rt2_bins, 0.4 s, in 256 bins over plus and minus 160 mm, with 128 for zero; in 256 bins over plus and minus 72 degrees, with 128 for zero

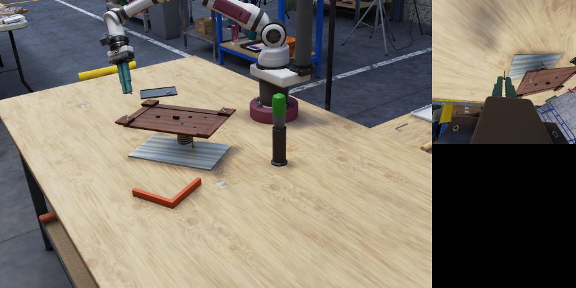R 451 -207 148, 15 50 -85, -59 74 33, 6. Camera 957 1205 667, -45 -77 -45, -84 53 -6

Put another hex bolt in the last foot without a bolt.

0 137 202 138 142 112 155 255
